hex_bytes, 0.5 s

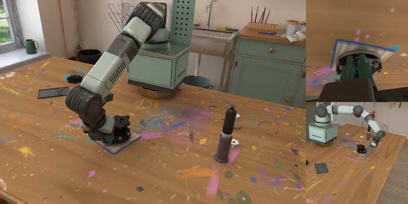R -140 501 669, 15 87 46, -97 5 22, 11. Camera 545, 2 47 88, 100 -3 0

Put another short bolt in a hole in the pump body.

7ED80180C800800800FFF
